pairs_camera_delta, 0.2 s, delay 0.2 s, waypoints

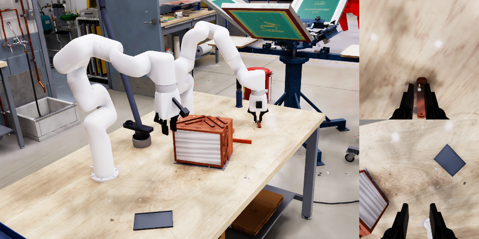R -40 28 1447, 6 92 39, -73 31 -61, 34. L 454 -8 2186, 7 92 39, 99 -3 -11, 17. Camera 907, -7 -92 -39

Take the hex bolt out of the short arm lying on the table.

R: position x=+0 y=-1 z=+0 | L: position x=+0 y=-1 z=+0 grip=-17
